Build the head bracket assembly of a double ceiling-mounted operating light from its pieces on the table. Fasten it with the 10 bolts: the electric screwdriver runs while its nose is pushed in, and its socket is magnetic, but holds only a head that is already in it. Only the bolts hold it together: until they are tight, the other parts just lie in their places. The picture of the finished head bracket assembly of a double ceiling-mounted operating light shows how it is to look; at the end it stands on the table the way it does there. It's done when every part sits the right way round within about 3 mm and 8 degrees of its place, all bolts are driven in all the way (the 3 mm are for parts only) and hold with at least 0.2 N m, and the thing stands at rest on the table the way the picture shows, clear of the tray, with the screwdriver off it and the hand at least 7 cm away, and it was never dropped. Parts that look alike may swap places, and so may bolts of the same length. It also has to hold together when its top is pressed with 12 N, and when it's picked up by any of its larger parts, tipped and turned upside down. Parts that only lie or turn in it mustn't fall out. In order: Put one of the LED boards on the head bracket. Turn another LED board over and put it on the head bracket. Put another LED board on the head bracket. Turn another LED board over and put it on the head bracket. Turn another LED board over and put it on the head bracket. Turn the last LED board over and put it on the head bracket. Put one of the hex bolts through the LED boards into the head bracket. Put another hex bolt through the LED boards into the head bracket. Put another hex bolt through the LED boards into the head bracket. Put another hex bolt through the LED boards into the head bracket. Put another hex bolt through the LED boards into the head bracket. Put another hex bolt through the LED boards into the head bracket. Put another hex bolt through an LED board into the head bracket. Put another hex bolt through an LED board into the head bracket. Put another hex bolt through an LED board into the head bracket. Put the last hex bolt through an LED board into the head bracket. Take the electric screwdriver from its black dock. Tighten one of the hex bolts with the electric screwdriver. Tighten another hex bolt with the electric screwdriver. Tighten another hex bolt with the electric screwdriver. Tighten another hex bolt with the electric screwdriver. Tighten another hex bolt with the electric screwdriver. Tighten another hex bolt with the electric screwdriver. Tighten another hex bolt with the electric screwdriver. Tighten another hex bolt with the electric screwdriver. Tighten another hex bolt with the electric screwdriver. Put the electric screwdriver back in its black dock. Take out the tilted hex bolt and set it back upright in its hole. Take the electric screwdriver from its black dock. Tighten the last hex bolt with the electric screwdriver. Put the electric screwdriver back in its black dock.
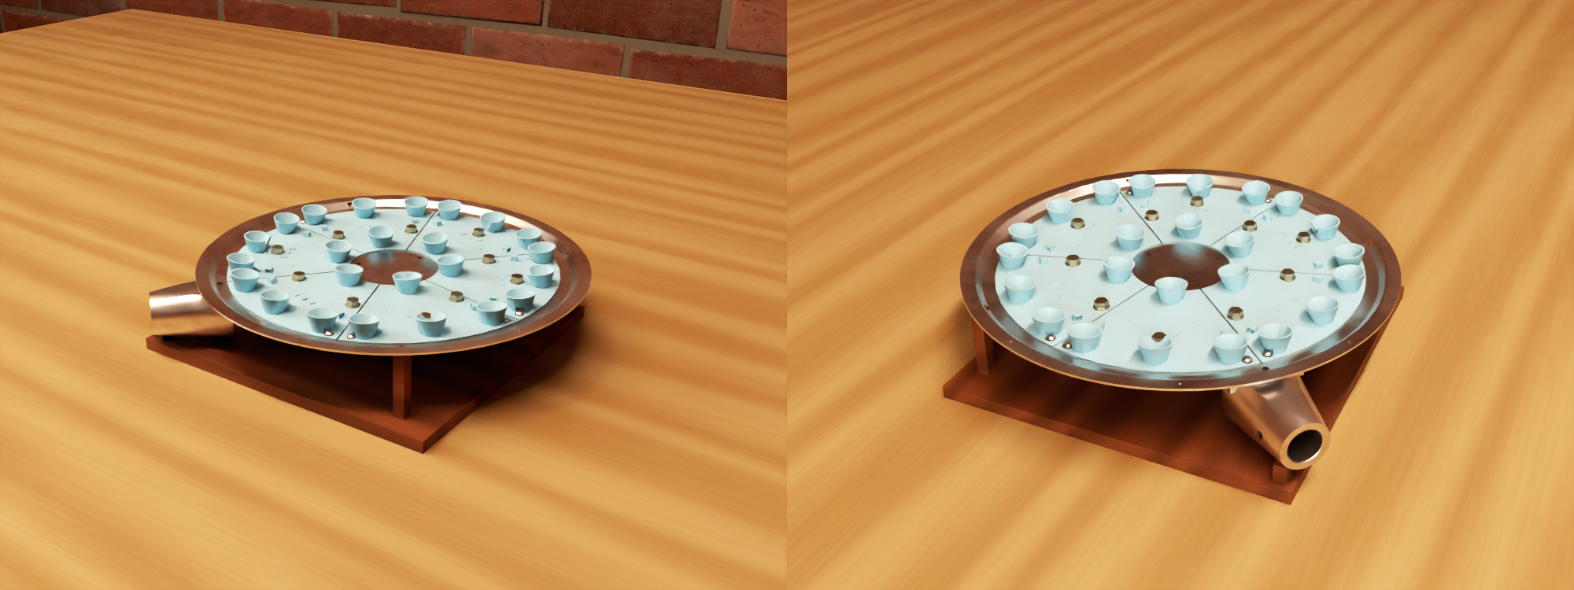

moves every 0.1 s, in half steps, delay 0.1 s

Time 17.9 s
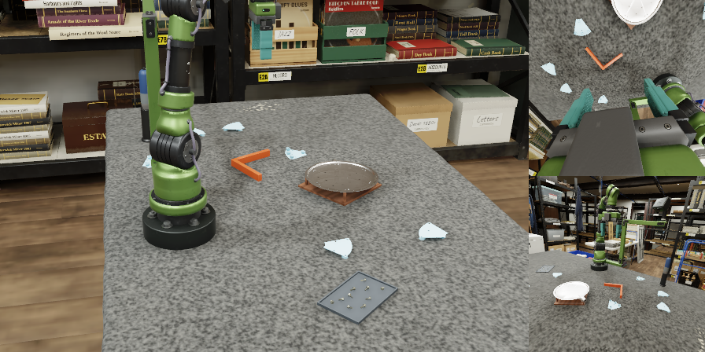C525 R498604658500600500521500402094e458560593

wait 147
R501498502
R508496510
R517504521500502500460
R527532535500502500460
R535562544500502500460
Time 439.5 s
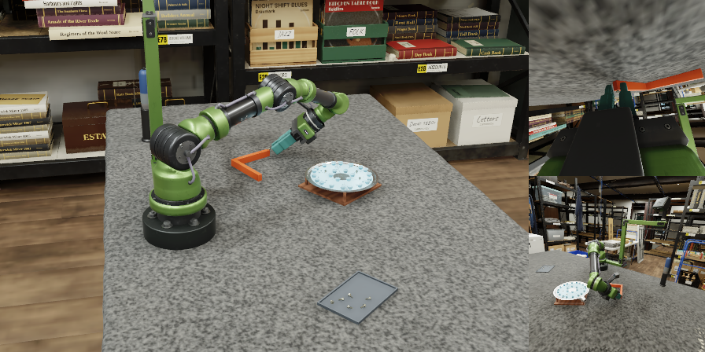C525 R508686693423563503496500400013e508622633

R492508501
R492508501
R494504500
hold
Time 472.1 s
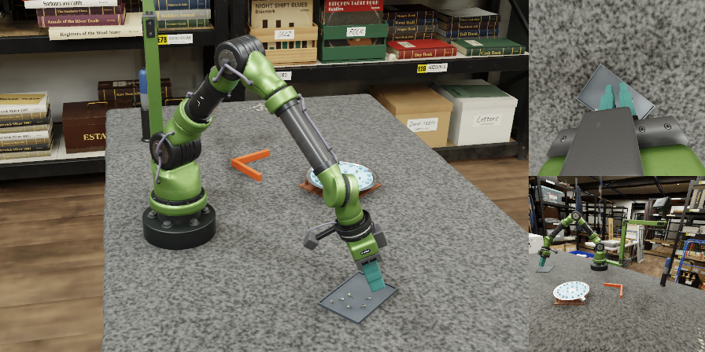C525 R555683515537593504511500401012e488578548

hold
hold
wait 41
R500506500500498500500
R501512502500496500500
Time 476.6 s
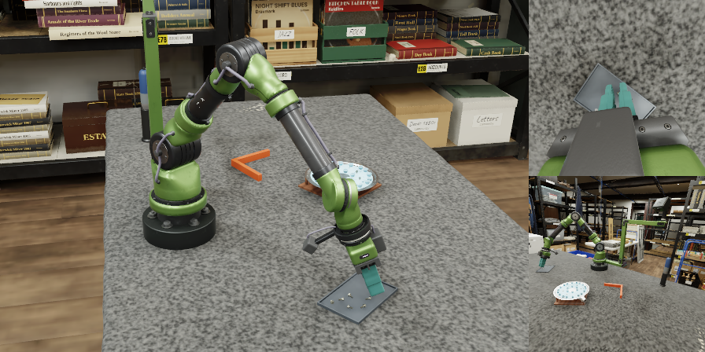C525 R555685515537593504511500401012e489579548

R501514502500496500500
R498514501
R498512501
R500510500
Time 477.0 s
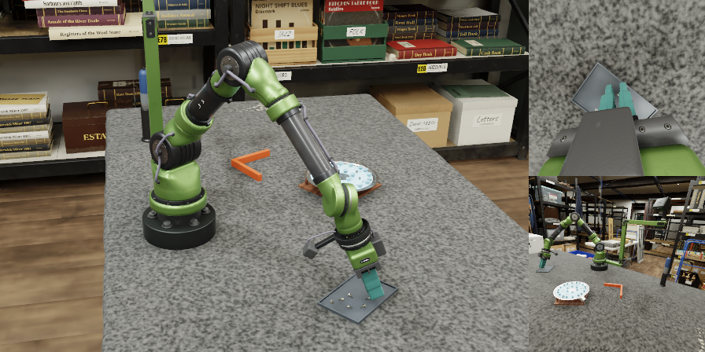C525 R555687515537593505514500401012e489580546

hold
R500502500
hold
hold
hold
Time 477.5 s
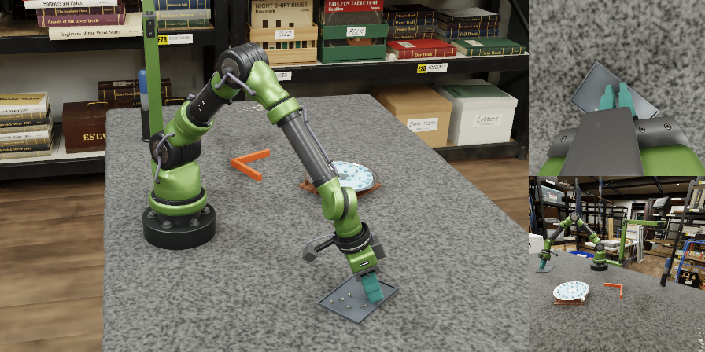C525 R555689515537593505513500401012e490581545

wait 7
R500500500500500500497
hold
R500500500500500500507
hold
R500500500500500500497
hold
hold
R500500500500500500507
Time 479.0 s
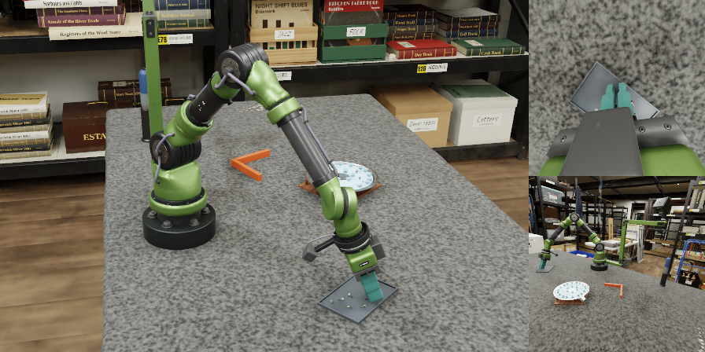C525 R555689515537593505513500401009e490581545

hold
R500500500500500500507
hold
hold
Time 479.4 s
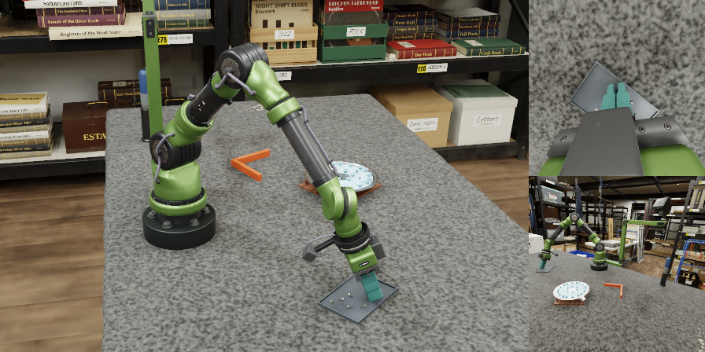C525 R555689515537593505513500401007e490581545

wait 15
R500490500
R501476502
R509460518
R518452540
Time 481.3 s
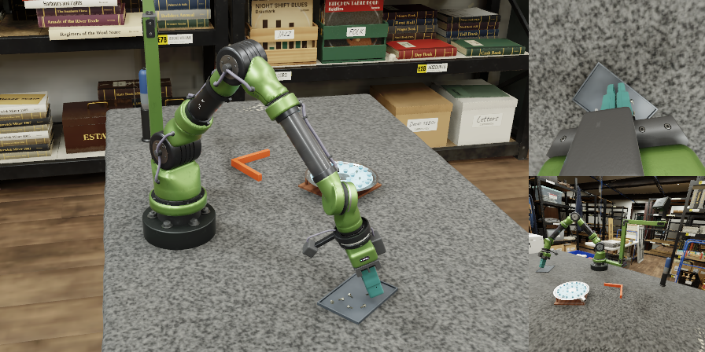C525 R555685516537593505513500401007e489579547

R528452564500502500500
R535460583500504500500
R535472594
R535478598500502500500
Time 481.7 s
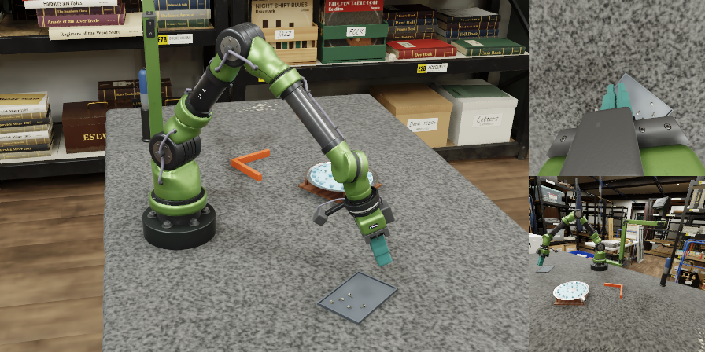C525 R562676531537593504512500401007e488574557

R531482600500504500500
R528486603500504500500
R522488603
R515490604500502500500
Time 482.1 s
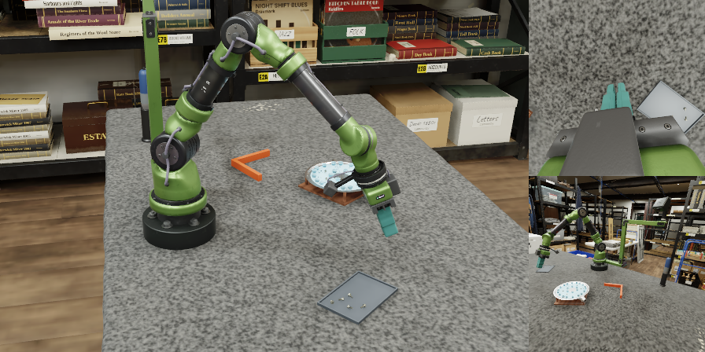C525 R568672553537593503509499400007e489571570

R512492605502504499500
R510494606502504499500
R506494607500504500500
R498494608
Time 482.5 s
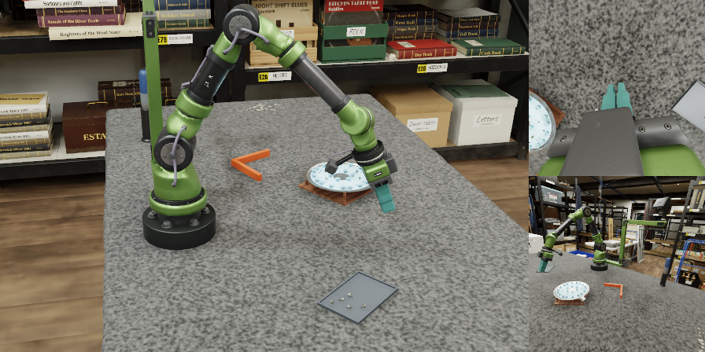C525 R571670576537593502507500400007e488569581

R493494608500504500500
R489496608
R484496607501504502500e483502560
R481496604
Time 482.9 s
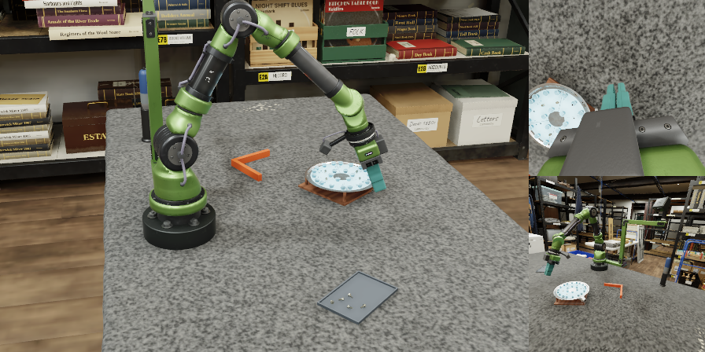C525 R569669599537593501504499400007e486569593

R475498605502502499500
R470500604502504499500
R466500604500504500500
R464500600
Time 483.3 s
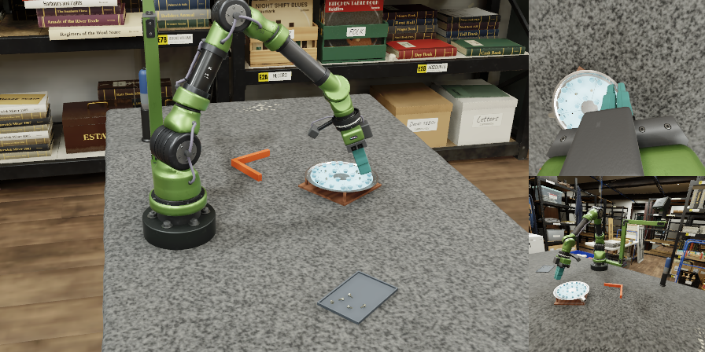C525 R563669622537593500501500400007e481569605

R461500597500502500500
R457498597500504500500
R450498595500504500500
R445500595500504500500
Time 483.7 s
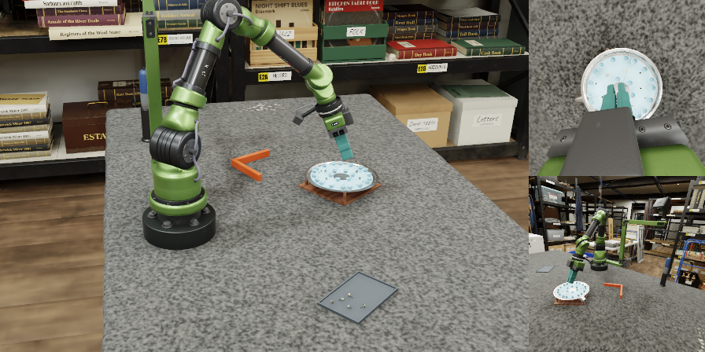C525 R554668644537593499499499400007e476571615

R442502592e479508528
R438504589501502502500e490506517
R436506583501504502500e495506515
R433508580e495508515
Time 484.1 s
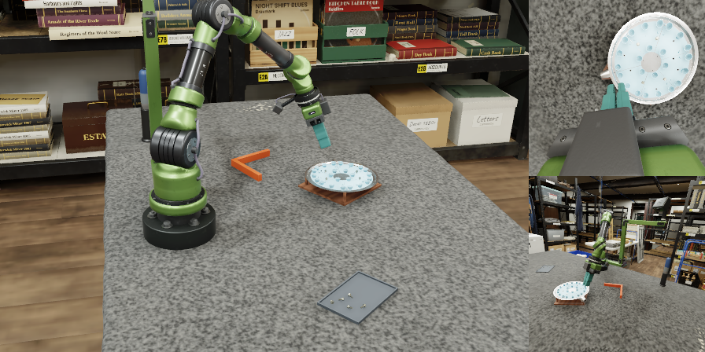C525 R541669663537593498497499400007e470573621

R429510576502504499500e496510517
R424514573e498512518
R420516568500504500500e502514521
R419520562e503518523
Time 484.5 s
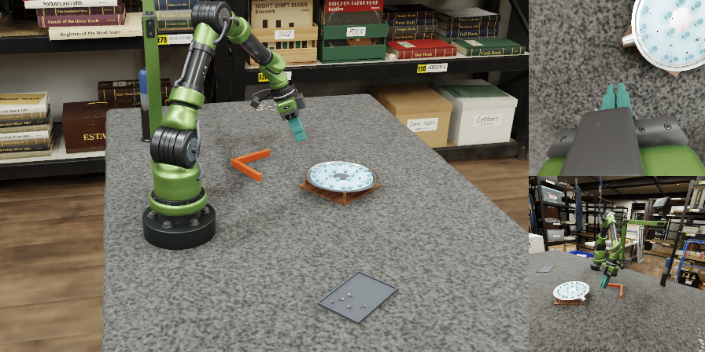C525 R525672680537593497494500400007e470575625

R423528556501502502500e506522526
R429538550501502502500e512528530
R452540536e517528526
R478536520502502499500e518524519
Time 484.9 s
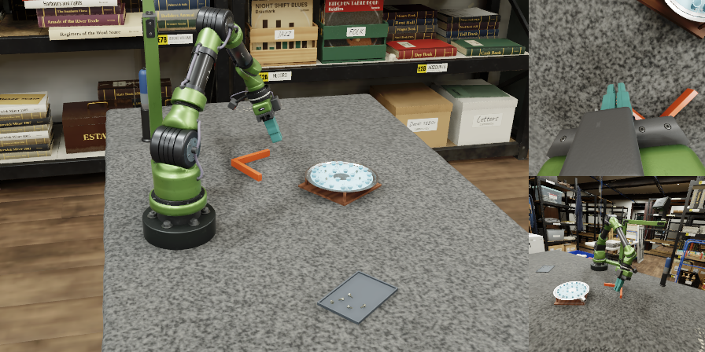C525 R509678692537593496492499400007e471580631

R492524507
hold
hold
hold
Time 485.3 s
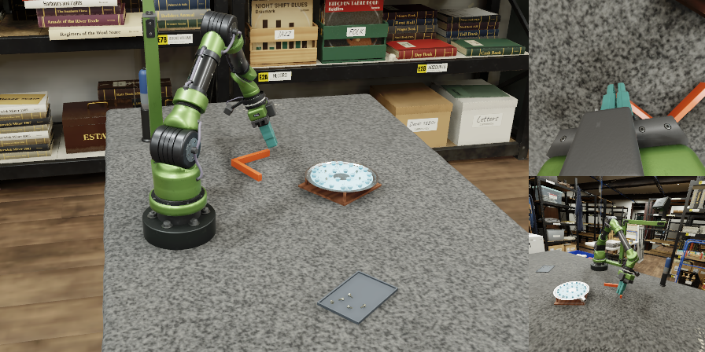C525 R507682693537593497491500400007e473583634

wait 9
R501506502499492503500
R500512504500486504500
R501512504500488504500
R501508502501492502500
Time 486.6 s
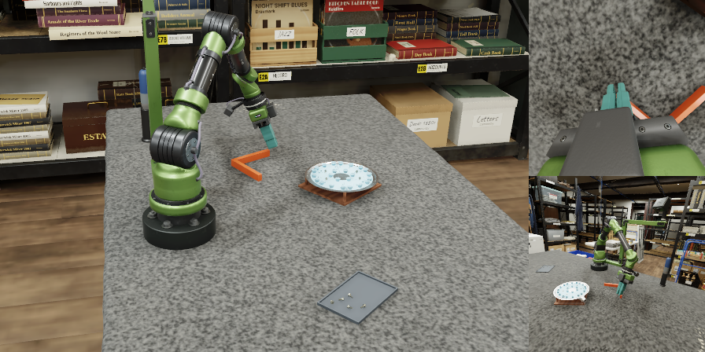C525 R508684694536593498496500400007e474583633

R499504503501496502500
hold
R500500500
hold
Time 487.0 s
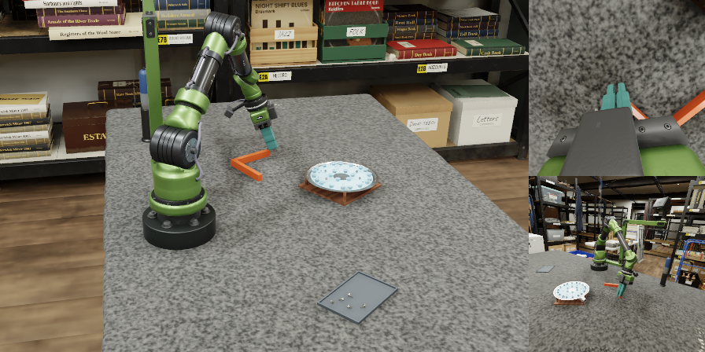C525 R508685694534594500500500400007e475584633

hold
hold
hold
hold
R499500498
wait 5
Re491498504
hold
